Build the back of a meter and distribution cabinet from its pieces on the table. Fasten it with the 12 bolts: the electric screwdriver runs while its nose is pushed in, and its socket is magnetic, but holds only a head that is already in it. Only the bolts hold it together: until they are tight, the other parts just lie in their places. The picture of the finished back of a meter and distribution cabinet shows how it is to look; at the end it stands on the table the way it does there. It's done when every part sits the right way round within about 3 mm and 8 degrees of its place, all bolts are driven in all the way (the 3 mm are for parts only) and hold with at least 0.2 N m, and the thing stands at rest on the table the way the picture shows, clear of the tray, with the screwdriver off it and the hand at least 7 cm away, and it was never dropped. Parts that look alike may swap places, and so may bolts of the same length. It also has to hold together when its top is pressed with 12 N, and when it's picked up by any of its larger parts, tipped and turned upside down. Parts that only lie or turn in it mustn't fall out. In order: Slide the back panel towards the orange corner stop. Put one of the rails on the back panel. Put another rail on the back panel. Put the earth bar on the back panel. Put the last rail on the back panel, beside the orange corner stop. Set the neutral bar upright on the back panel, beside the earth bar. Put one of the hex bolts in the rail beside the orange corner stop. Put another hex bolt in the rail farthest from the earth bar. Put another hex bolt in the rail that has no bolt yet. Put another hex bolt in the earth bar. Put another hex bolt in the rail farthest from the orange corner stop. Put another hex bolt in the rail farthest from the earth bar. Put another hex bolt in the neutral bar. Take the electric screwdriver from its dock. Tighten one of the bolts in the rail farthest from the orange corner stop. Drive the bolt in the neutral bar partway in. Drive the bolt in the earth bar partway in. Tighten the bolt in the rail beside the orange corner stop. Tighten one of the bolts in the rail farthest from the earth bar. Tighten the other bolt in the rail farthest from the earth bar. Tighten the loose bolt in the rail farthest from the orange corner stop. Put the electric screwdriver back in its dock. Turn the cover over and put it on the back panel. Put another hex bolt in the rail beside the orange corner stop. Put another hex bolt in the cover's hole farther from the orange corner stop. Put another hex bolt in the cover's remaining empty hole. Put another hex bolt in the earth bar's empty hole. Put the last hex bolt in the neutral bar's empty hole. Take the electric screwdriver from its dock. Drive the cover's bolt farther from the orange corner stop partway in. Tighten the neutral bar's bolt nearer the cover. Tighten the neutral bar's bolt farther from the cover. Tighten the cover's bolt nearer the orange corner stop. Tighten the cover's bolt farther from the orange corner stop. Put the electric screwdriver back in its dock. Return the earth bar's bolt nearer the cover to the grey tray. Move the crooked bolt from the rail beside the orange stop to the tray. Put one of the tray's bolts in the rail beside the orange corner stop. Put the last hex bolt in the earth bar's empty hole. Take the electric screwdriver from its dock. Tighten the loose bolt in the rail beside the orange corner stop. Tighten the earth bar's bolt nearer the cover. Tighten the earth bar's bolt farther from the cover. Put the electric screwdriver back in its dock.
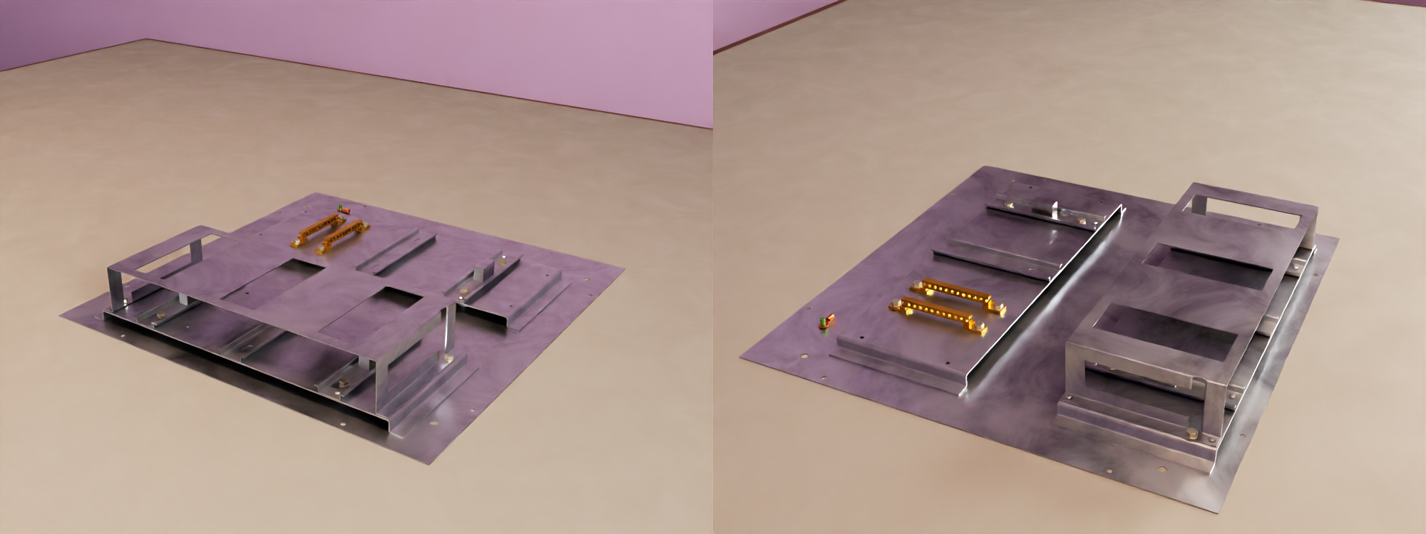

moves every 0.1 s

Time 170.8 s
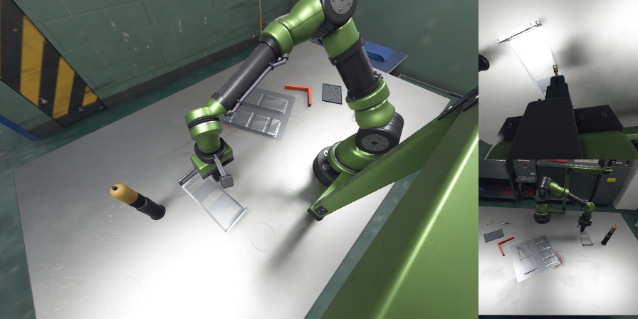C559 R484613306500600500576500565003e541526350

R515496551500474499500e528494529
R514497551500475500500
R514498551500475500500
R515498551501474499500e528500523
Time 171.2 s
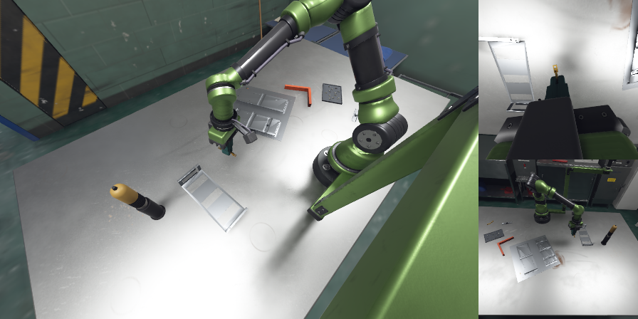C559 R490611329499600500545501589003e555524362

R515499551501474499500
R514500551500474500500
R513501552500474500500
R513501551501474500500
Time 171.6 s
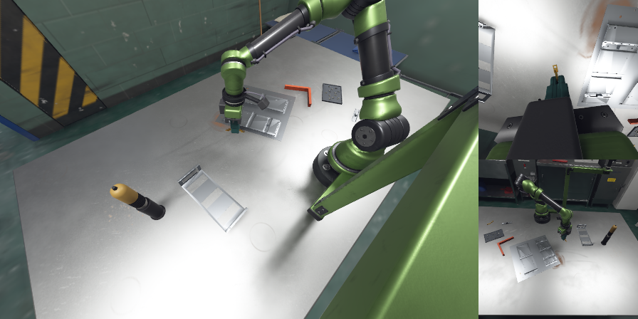C559 R497611352500600500506500600003e567525370

R513502551501474500500e522508517
R513503551500474500500
R512504550500474500500
R512504550501474500500
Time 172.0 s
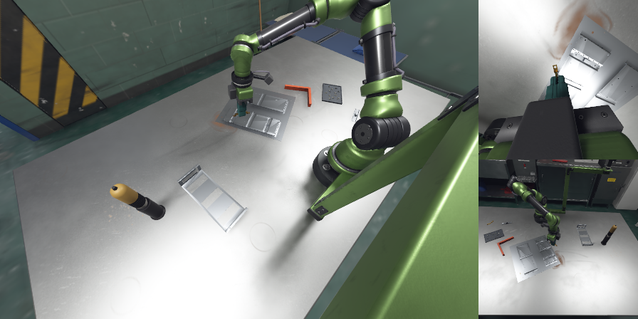C559 R502612375499600500467500594003e576529377

R512506550501475500500
R512508550501475500500e511515514
R512511549500474500500
R513512549500474500500
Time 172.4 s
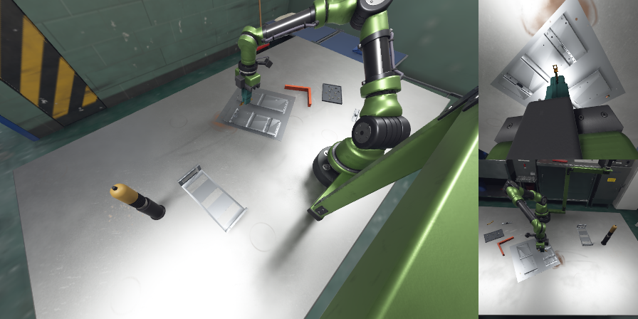C559 R508616397500600500434500575003e581535383

R513514548501476500500
R513517545501477500500
R511517539501479500500e502520511
R509515533501482500500
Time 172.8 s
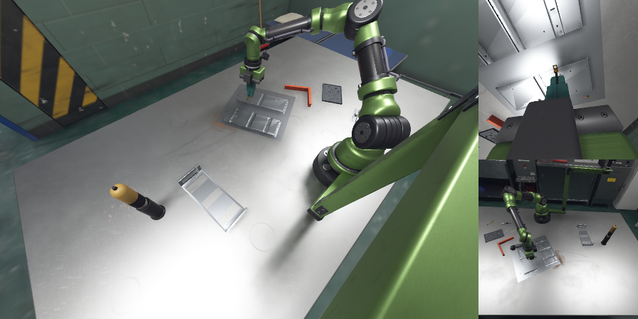C559 R513623417500600500412500548003e582543388

R507513522500488500500
R503512510500495500500
R501509503501498500500
hold
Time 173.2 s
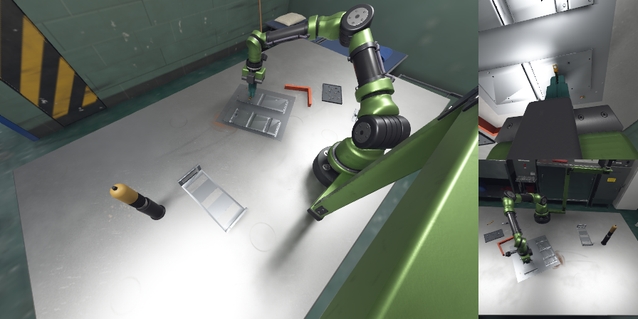C559 R515628423500600500407500537003e582547390

hold
hold
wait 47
R500501501
R500503501499500500500
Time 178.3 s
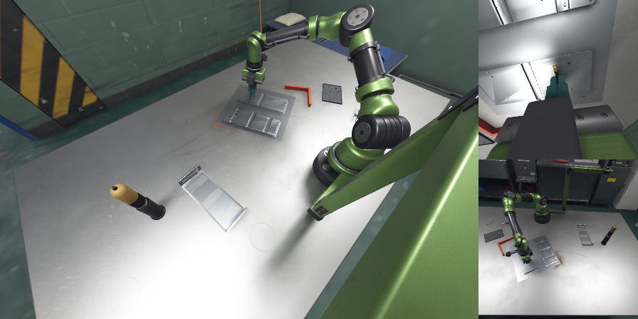C559 R515628423500600500407500537003e582547390

R500505501
R500506501
R500505501
hold
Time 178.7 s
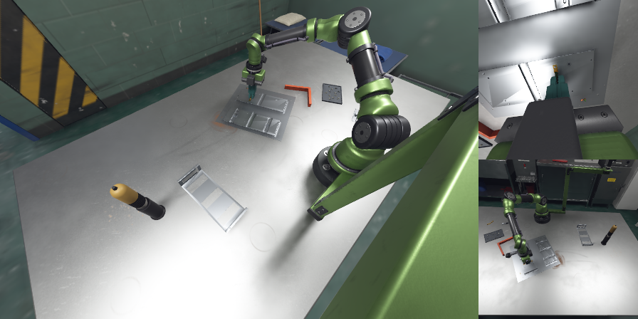C559 R515630423500600499407500537003e582549391

hold
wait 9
R500501500500500501514
R500501500500500501509
hold
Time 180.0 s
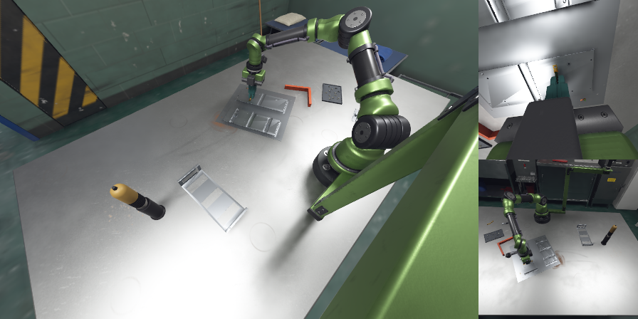C559 R515630423499600500407499537003e582549391

hold
hold
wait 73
R501500500
R501495500
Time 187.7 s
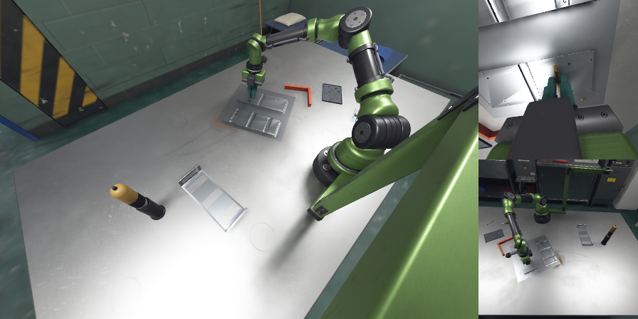C559 R515630423499600500407499537012e582549391

R504488500500502500518
R514484499500506500500
R526483497500511500500e525485494
R539484494500516500500
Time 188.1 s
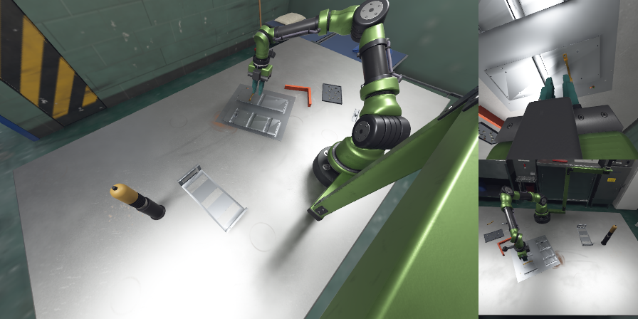C559 R524623422499600500412499548028e588544389

R549486492500519499500
R551488491499520499500e535471478
R551490491499521500500e526465470
R553492490500522500500e515459463
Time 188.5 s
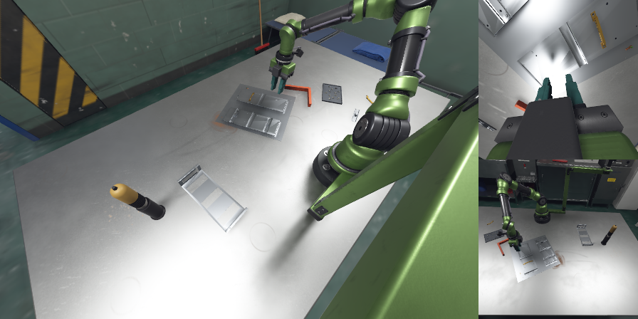C559 R547618418499600500432499573030e604531379

R553494489500522499500e500456457
R553496489499521499500e489460456
R552497489500521500500
R551498487500522500500
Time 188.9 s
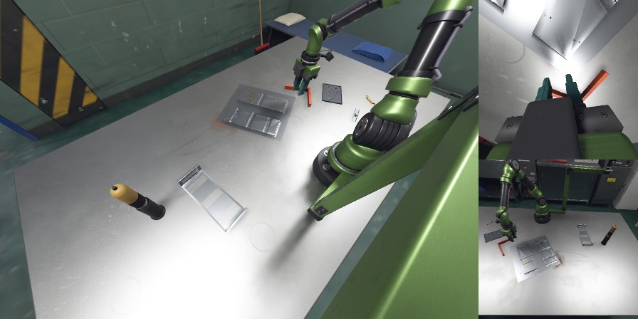C559 R570617413500600501460499592030e602514360

R551499486499522500500
R552500486499522500500
R554502485500522499500
R553504485500521499500e494493487
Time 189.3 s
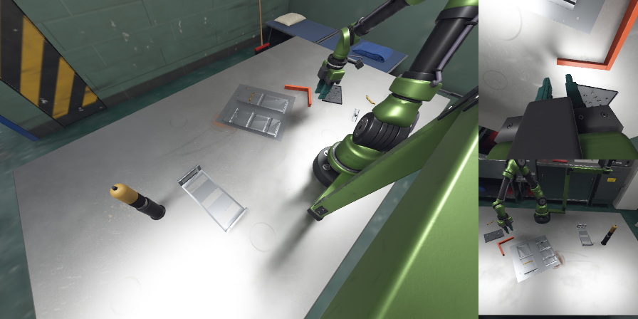C559 R594617407500600501493499600030e600508350

R552505485499521500500e495496492
R552506484499522500500e499498496
R551507482500523499500e501500499
R550508482500522499500e501502503
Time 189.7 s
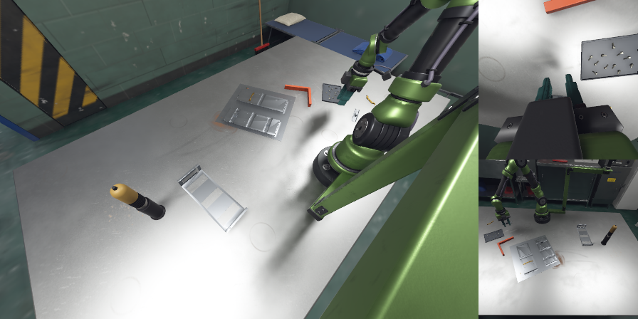C559 R617620399500600501527500596030e599507347

R548510482499521499500e503504508
R542511485500518499500e504506512
R533512488500515500500e504507513
R520511493500509500500
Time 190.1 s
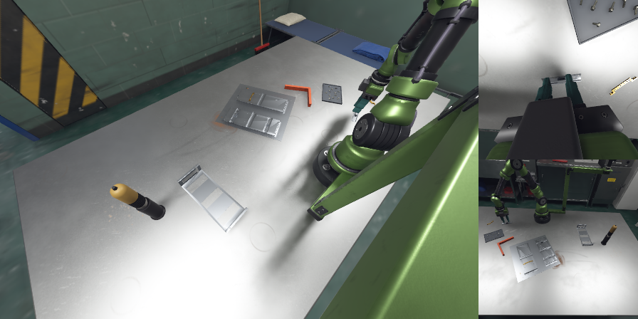C559 R633625393499600500551500586030e601509352

R509510497500504499500e501505510
R503507499
hold
hold
hold
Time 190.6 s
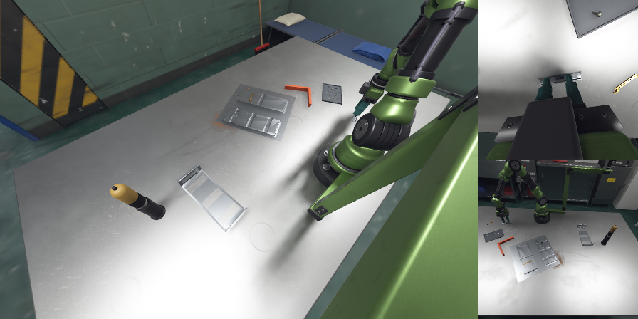C559 R635627393500600500552499585030e601510355

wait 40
R500501500
R500505501
R500509502e499505510
R500509502
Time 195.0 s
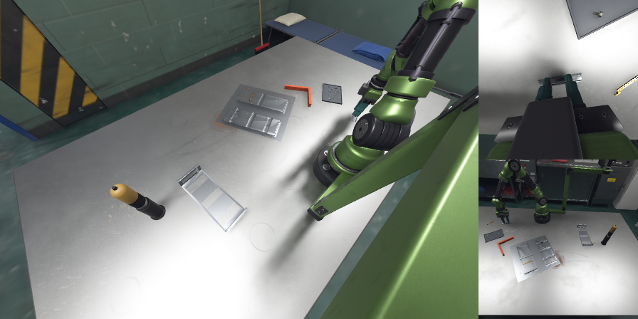C559 R635629393500600500552500585030e601512357

R501507502
R501504501
hold
R500500500
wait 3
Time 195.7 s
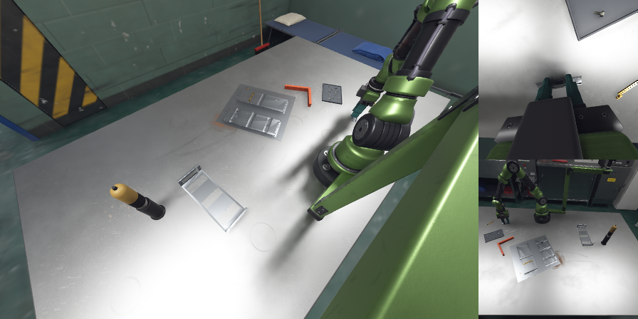C559 R635631394500600500552499585030e602513359

R500500500500501501470
hold
R500500500500500500500
hold
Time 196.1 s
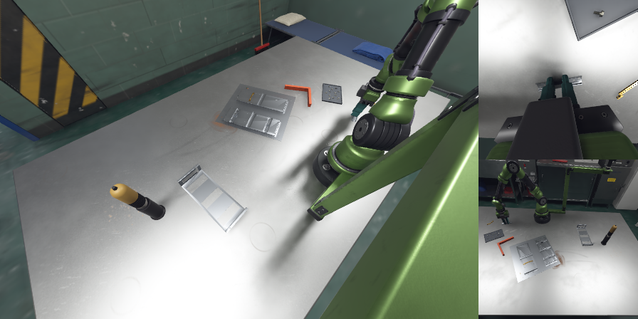C559 R635631394500600500553500585017e602513359

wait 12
R500499500
R499495500
R496489501
R486485506499499500500
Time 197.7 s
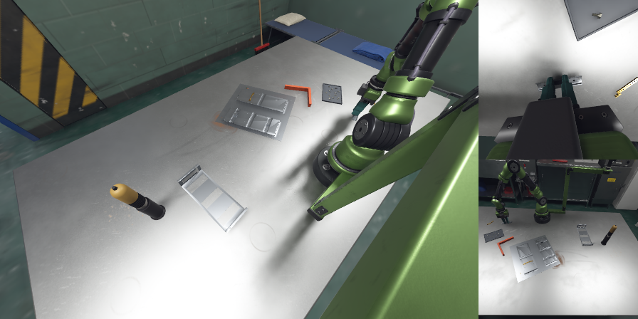C559 R634629394500600501553500585017e601511357

R474483511499498500500
R464483514500498500500
R457485516500498500500
R454487517500497500500
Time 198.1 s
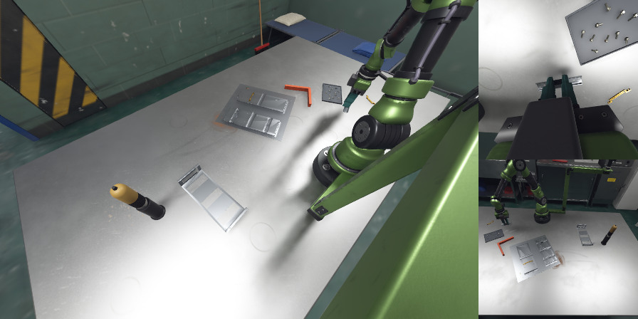C559 R619622400500600500550500587017e593508352

R453489517500497501500
R453491515500497501500
R453493512500497500500
R452495510500497500500e482500498
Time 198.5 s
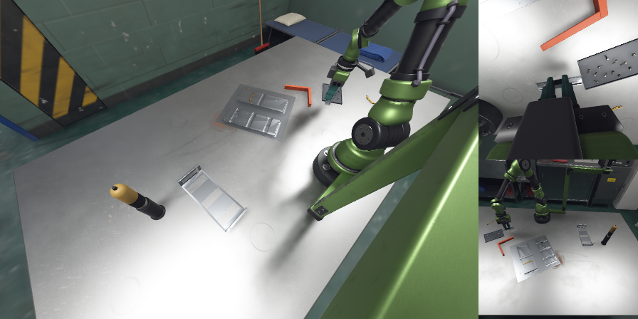C559 R598617406500600500546500589017e586507350

R450497509
R450500507500498501500
R451503506501497501500
R450504506500497500500
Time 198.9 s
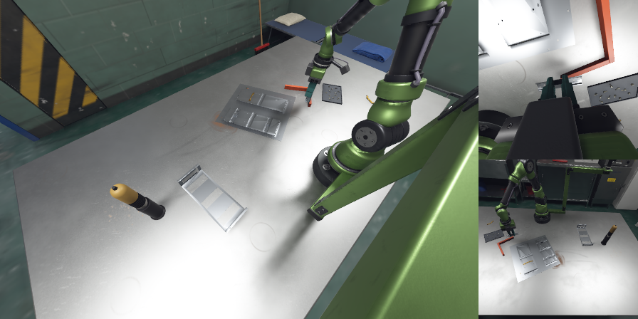C559 R576617410500600500543500590017e578509351

R449505505500497500500
R450508503500497501500
R452511501500498501500
R458512500500498500500
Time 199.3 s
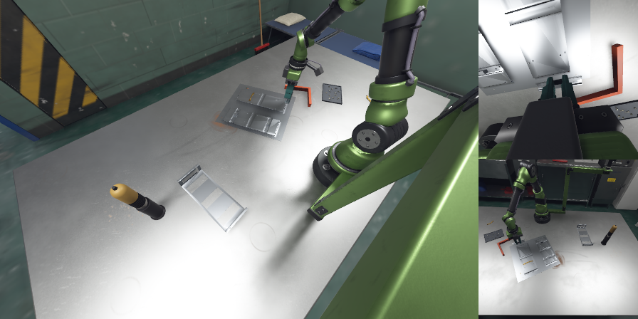C559 R554621411500600500539500592017e569512354

R467512500501498500500
R481511500
R492510500
R498506500
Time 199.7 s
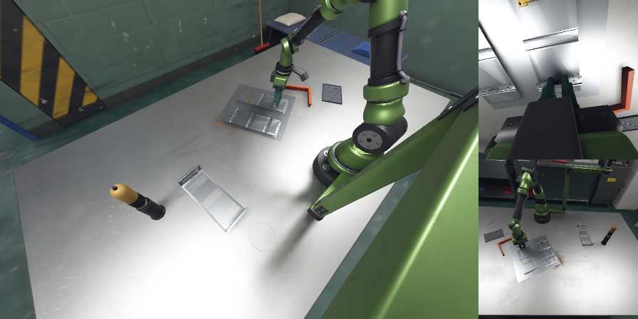C559 R544626411500600500537500593017e564516357

hold
hold
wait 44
R500501501
R500504501
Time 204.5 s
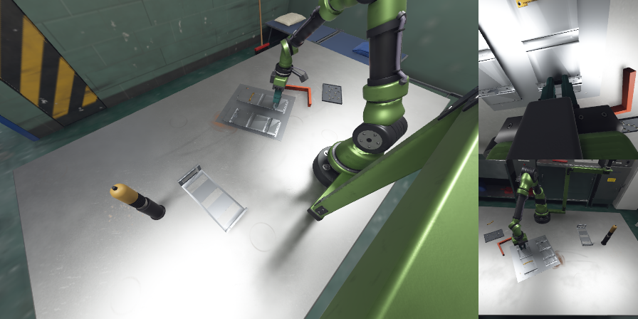C559 R544626411500600501537500593017e564516357

R500506501
R499506500
R499504500
hold
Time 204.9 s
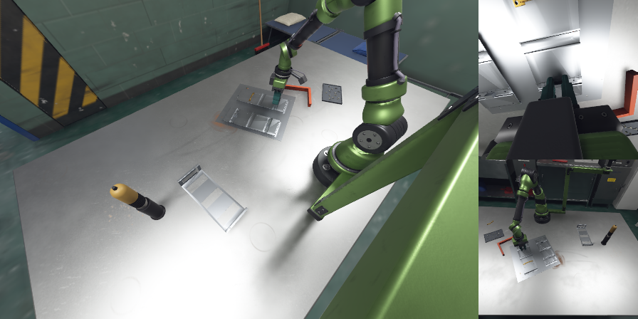C559 R544629411500600500537500593017e563517359

R500501500
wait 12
R500500500500500500515
R500500500500500500510
hold
hold
hold
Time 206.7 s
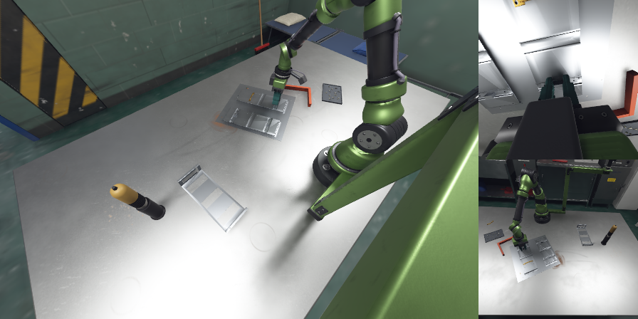C559 R544629411500600500537500593027e563517359

hold
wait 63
R501497500
R502491500500500500526
R509486501500505500500
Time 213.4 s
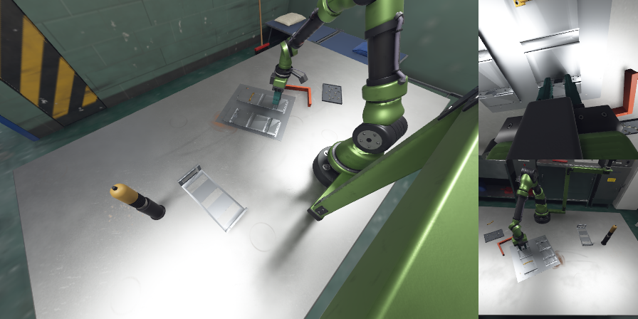C559 R544628411500600500537500593027e564516358

R520485502500512500500
R532486502500519500500
R542487502499526500500
R549488503500530500500
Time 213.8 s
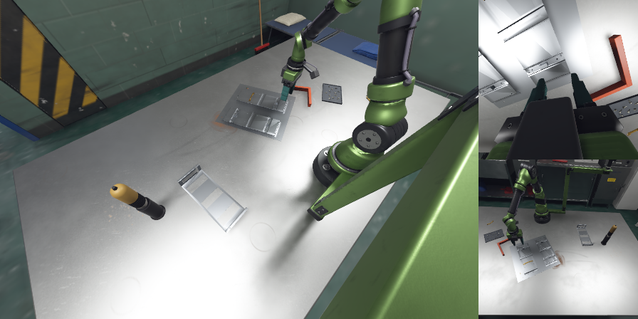C559 R558621412500600500562500579053e569512354

R553490502500532500500
R554492501500533500500
R554495500500533500500
R555497501500534500500
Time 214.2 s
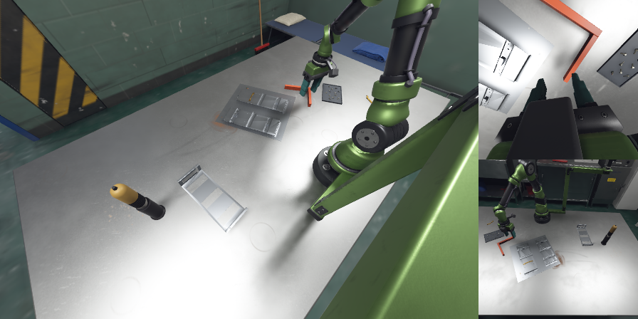C559 R581617413499600501592500539053e576510353

R556497503499534499500
R556497504499533499500e506505512
R555498503500533500500
R554500503500533500500
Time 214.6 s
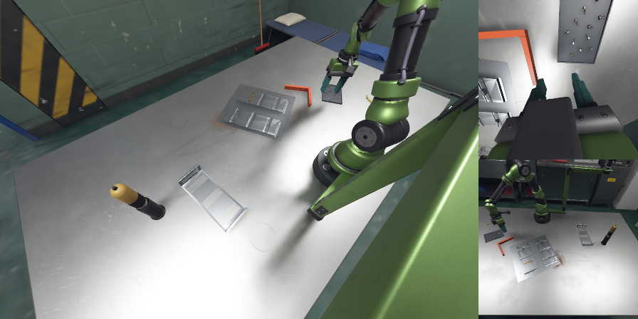C559 R606616414500600500599500487053e580512358

R554503503500533499500
R553504503500533499500
R553505504500533500500
R553507504500533500500
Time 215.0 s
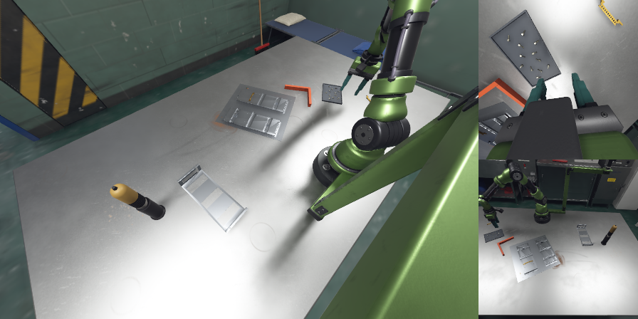C559 R630617416500600500580500440053e586518368

R553508503500533499500
R552510503501532499500
R549512503501530500500
R543512503500526500500
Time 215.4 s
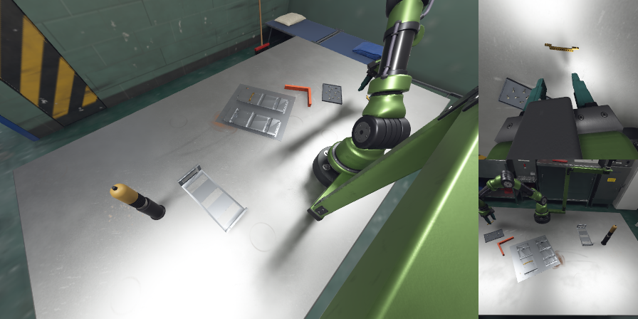C559 R653622417500600500542500409053e597528378

R535511503500522500500
R523511502500514499500
R511512501501507499500
R504509501
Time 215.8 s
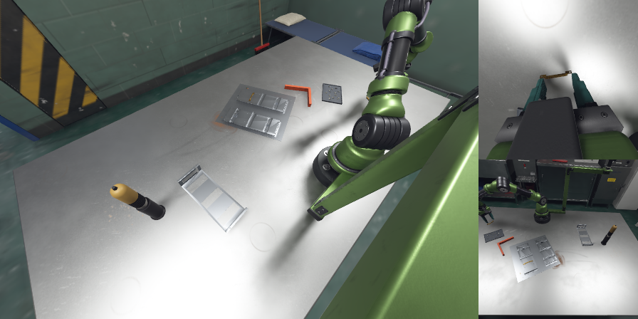C559 R664627418500600500519500402053e603536383

R501504500500501500500
hold
hold
hold
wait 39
